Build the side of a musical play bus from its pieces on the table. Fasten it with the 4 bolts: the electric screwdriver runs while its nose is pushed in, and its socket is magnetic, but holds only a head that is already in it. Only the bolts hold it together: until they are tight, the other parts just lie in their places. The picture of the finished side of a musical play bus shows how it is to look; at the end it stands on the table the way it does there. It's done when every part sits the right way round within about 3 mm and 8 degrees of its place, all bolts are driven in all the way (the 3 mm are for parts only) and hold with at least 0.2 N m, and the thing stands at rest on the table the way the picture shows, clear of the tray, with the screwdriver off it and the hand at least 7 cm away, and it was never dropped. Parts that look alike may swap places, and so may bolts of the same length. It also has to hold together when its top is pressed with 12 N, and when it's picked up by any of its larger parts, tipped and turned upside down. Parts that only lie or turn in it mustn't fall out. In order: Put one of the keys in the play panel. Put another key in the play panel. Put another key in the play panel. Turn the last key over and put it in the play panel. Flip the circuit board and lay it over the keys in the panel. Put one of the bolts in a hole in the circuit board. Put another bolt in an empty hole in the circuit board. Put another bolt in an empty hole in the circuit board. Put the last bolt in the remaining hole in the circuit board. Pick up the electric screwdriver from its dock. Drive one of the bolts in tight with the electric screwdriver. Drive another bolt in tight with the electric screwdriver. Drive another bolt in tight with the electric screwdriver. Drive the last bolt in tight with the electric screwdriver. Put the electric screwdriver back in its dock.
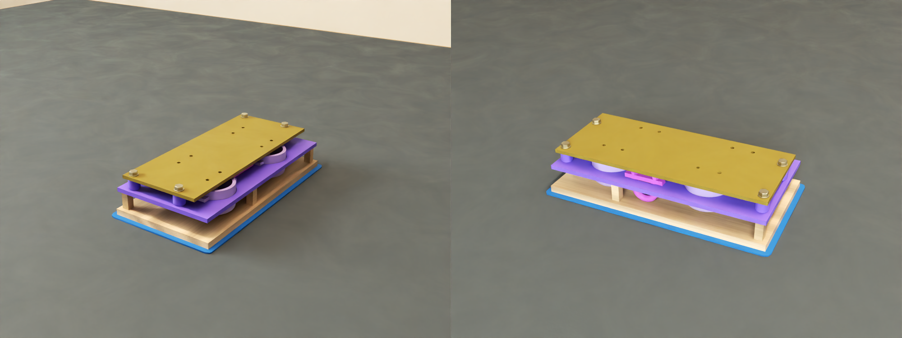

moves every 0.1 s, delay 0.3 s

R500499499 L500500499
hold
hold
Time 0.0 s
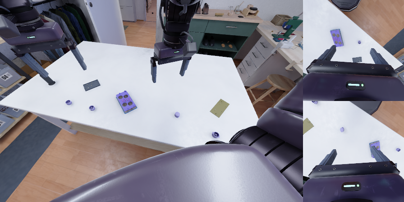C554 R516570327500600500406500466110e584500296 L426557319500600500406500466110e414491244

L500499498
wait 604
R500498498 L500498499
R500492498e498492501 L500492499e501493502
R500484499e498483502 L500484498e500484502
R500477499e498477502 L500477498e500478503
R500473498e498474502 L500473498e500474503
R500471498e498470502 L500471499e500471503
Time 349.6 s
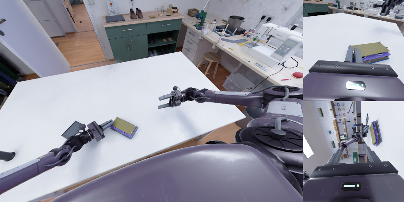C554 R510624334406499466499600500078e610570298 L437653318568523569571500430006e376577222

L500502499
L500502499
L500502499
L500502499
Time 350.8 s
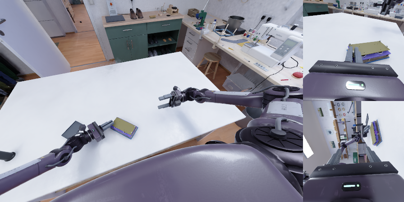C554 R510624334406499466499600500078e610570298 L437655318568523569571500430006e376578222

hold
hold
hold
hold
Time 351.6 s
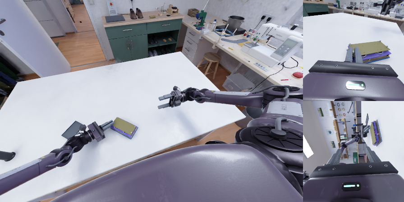C554 R510624334406499466499600500078e610570298 L437655318568523570572500430006e376578222

hold
hold
hold
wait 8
L500500498500500500500
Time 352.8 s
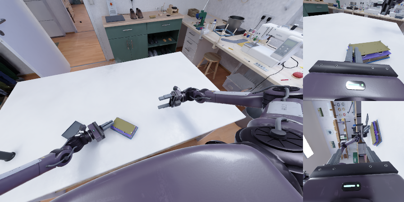C554 R510624334406499466499600500078e610570298 L437655318568523570572500430006e376578222

hold
hold
hold
hold
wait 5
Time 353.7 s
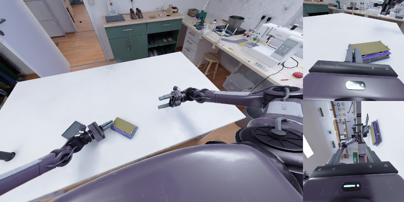C554 R510624334406499466499600500078e610570298 L437655318568523570572500430006e376578222

hold
hold
hold
L500500499500500500505
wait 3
L500499499
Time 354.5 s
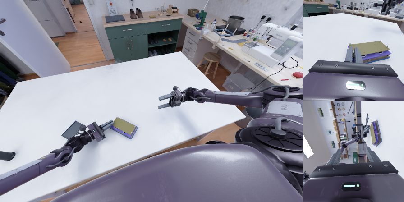C554 R510624334406499466499600500078e610570298 L437655318568523570572500430006e376578222

hold
hold
hold
hold
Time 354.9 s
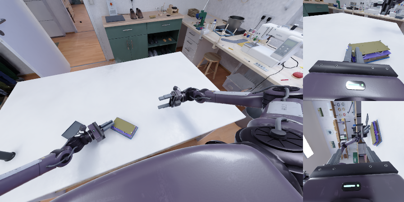C554 R510624334406499466499600500078e610570298 L437655318568523570572500430011e376578222

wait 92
L500497499
L500490499
L500484499
L500482498
L500485498
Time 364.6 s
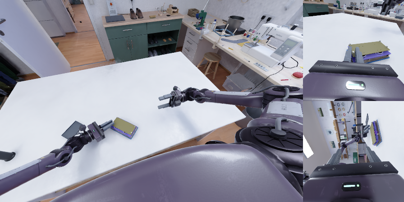C554 R510624334406499466499600500078e610570298 L437654318568523570572500430011e376578222

L500492499
hold
L500499499
hold
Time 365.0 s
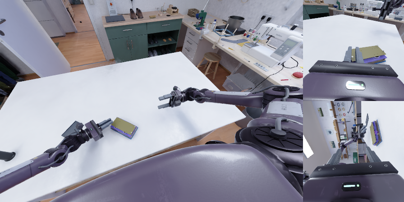C554 R510624334406499466499600500078e610570298 L437648318568523570572500430011e374574219

hold
B500507500
B500520500
B500535500
B500546500
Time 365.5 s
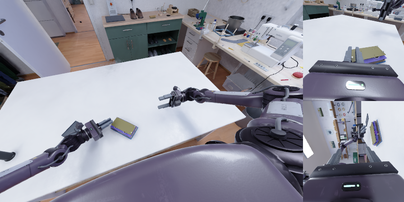C554 R510624334406499466499600500078e610570298 L437647318568523570572500430011e374573219

B500550500
B500548500
R503500500500500500500 B500538499
B500523499
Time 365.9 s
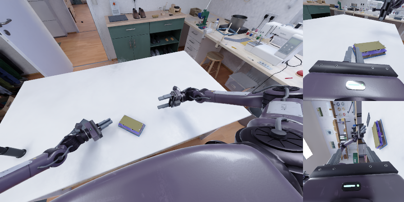C554 R509624333406500466500600500078e612570299 L436648317568523570572500430011e377573219

hold
hold
hold
hold
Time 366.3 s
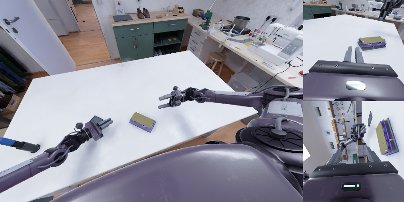C554 R511624334406500466500600500078e613570299 L438648318568523570572500430011e377574220

hold
hold
hold
hold
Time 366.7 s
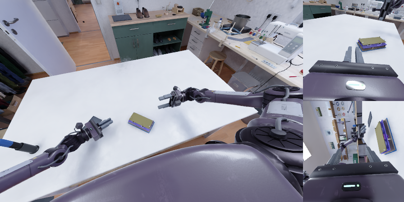C554 R510624334406499466500600500078e609570298 L437647318568523570572500430011e374573219

hold
hold
hold
hold
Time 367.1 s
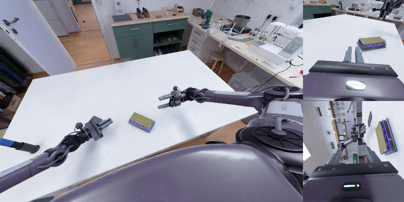C554 R510624334406500466500600500078e610570298 L437648318568523570572500430011e374573219

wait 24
L500499499500500500535
L497499498497499500500
L492498496492497501500
L485496494485495502500
L477493492477493502500
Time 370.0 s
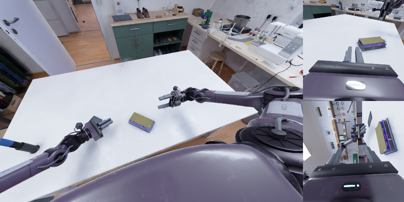C554 R510624334406500466500600500078e610570298 L437648318568524570572499430011e374573218

L472491490473491503500
L470491489472489503500
L469492489471488503500
L469492490471487503500
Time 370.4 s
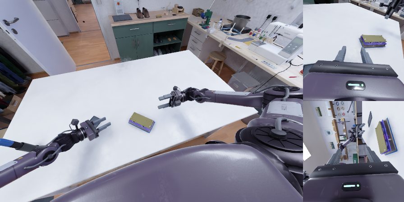C554 R510624334406500466500600500078e610570298 L431646315562540567577486438046e373566213

L468491490473485503500
L468489489474483503500
L466489487476481503500
L465490486477479504500
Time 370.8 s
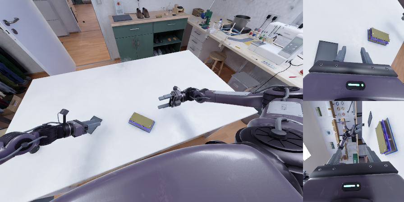C554 R510624334406500466500600500078e610570298 L417642311549569553587467464046e372558207

L464490485478477504500
L462488486480476503500
L460488485482475503500
L460488485484474504500e500492513
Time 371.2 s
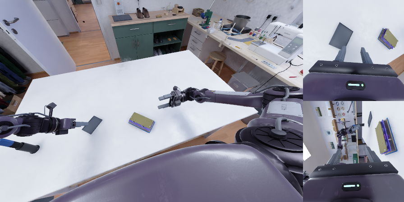C554 R510624334406500466500600500078e610570298 L402638305532588536593464504046e372555208

Re499501501 L459488486486472504500
L459488486487471504500e500495511
L459487485489471503500
L458486486491471503500e500487509
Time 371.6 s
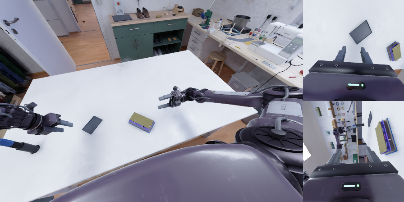C554 R510625334406500466500600500078e610570298 L384634298517597519584475548046e371554212

Re500504500 L457489484492470503500e501486508
L457488485494470503500e501483507
L457487484495469502500e502483506
L457486484497469502500e502482508
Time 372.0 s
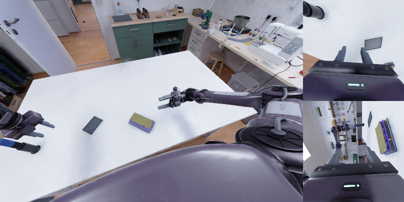C554 R510626334406500466500600500078e610571298 L363629291506600507550491586046e372550215

L456487484498469502500e502486510
L457488485498470502500
L463491487499474501500e502493515
L471495490499479501500
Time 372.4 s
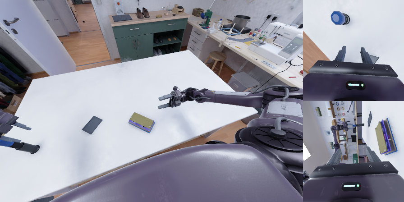C554 R510624334406500466500600500078e610570298 L346622285502600502510498599046e372543216

L482499493499487501500
L493503495
L499503498
hold
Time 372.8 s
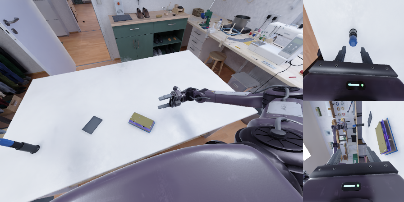C554 R510624334406500466500600500078e610570298 L329619279500600500470500595046e373539221

hold
hold
hold
hold
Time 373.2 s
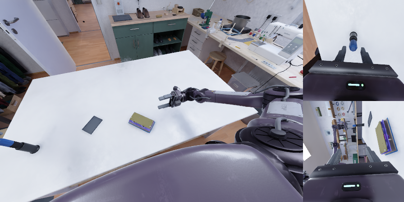C554 R510624334406500466500600500078e610570298 L327620278500600500466500594046e373540222

hold
L501499499500499500500
hold
hold
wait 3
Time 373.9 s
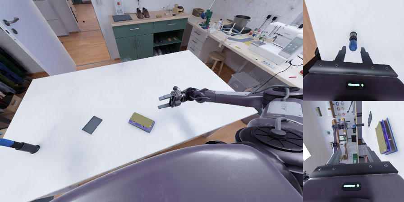C554 R510624334406500466500600500078e610570298 L327620278500600500465500594046e373540222

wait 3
L501500498501497500500
L501501498501492500500
L501504498500486500500
L501509498500481501500
L501516498500482501500
L501523499500487500500
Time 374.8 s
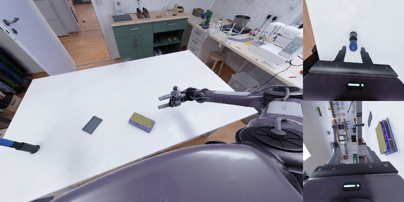C554 R510624334406500466500600500078e610570298 L327621278500600501457500590046e373540221

L501526498
L501525498501498500500
L501522499
L501518499
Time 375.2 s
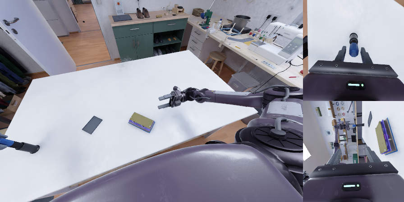C554 R510624334406500466500600500078e610570298 L327629277500600500438500578046e372544221

L501512499
L500507499500500500460
L500502500500500500460
L501500499500500500460
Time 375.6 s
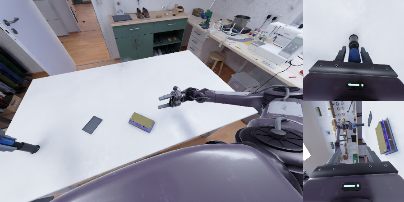C554 R510624334406500466500600500078e610570298 L327640277500600501437499578046e372547222

L502499499500500500460
L501499499500500500471
hold
hold
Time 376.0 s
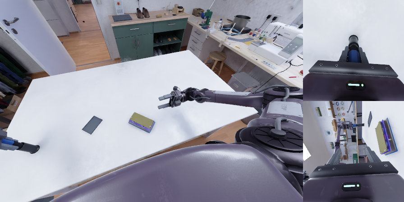C554 R510624334406500466500600500078e610570298 L326640277500600501437499578028e372548223

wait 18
R501499499500500500495
R500501499502499501500 L502494498
R498503498506499501500 L502487498e501493501
R494506497513498502500 L501475499
R491510496520496504495 L501461500
R487512496524494505500 L503453501
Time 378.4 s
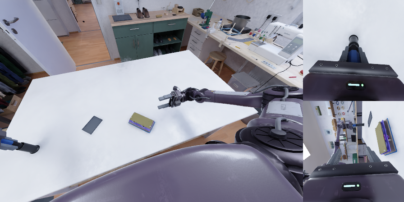C554 R510625333406500465499600502073e610570298 L327639277500600501437500578028e372547222

R486514495526494505495 L505450503500501500500e503479502
R486514495527494506500 L517460506e504476500
R487515496527493507495 L534476512500502501500e503481496
R487515496527493506500 L543490515499503501500
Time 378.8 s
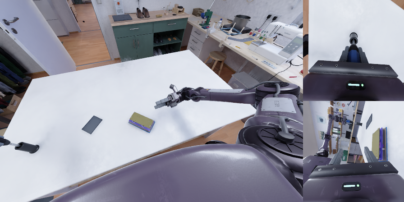C554 R505629332409506460491594533063e606570302 L327622277500600501437499578028e373542220

R485514497527493507495 L546496517500503500500
R485515497526492507500 L546501517500503499500e501497504
R485514496526491507495 L545503518500503499500
R485513496526491508500 L546502519500503499500
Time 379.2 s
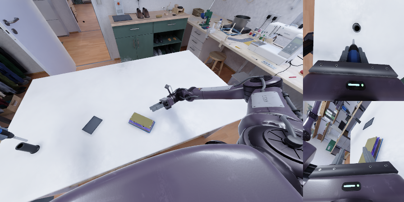C554 R498636330412514455477571566053e599569309 L341614283499600500440499580028e374535217

R485514495526490508495 L549502518500503500500
R487516495525489508500 L550502518501503500500e504493517
R487517496524489508495 L549503518501503499500
R490517497519492507500 L548503518500503499500
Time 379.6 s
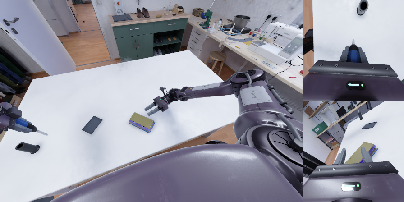C554 R491643329416522450459536584043e590568316 L362615292500600500444500583028e374534219

R493516498512495504495 L547504518500503500500
R497512498506498502500 L547504518500504500500e509493529
R500506499503499501495 L547503519500504500500
L547503518500503500500
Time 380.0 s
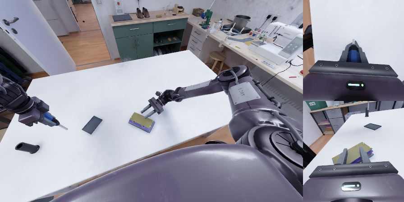C554 R486651327421530447445504583033e581568321 L383617300500600500447500585028e376532227

R501500498500500500495 L546506515500503499500
L546505515501503499500e516497531
R500499499500500500495 L547502515501503500500
L547500516500503500500
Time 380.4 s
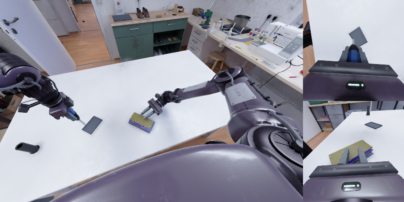C554 R485653327421531446444500583023e578569321 L403620309499600500452500588028e380530240

R501499499500500500495 L547501517500503500500
L546503517500503500500e527500533
R500499499500500500496 L545504516500503500500
L546503516501503499500
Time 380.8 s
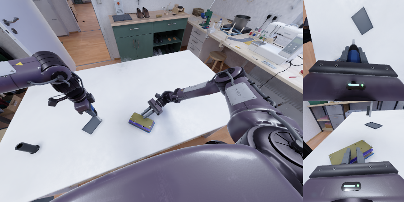C554 R485653327421531446444500583013e578569321 L424622317500600500456500590028e387528254

R500499498500500500497 L547501517501503499500
L547500517500503500500e538502529
L547500518500503500500
L545502518501503500500
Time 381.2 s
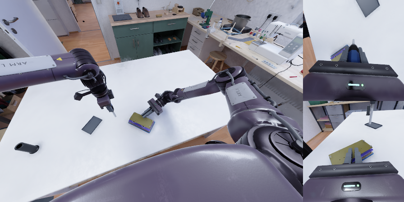C554 R485653327421531446444500583000e578569321 L445623325500600500460500592028e399529268

L541505515501503500500
L531508511
L517509507
L506509502
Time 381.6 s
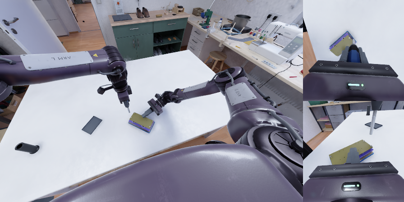C554 R484653327421531446444500583000e577569321 L467625334499600500465500594028e420532281

L500506500500501500500
L498503499
hold
R500499499
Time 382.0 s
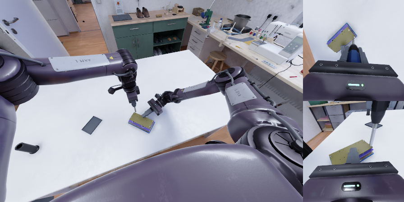C554 R484653327421531446444500583000e577569321 L472629336500600500466500594028e425535284

hold
hold
hold
hold
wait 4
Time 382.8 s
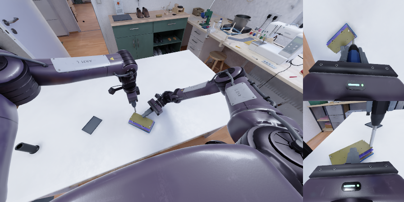C554 R484653327421531446444500583000e577569321 L472630337499600500466500594028e425535284

R500501499
R500502499
R499503499
R499503499
R500503498
R500502498
R499502499
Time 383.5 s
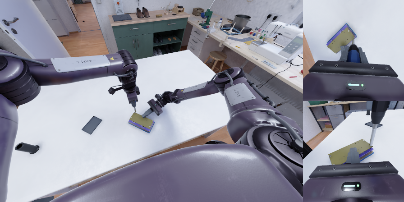C554 R484655327421531446444500583000e577570321 L472630337499600500466500594028e425535284

R500503499
hold
R501504499
hold
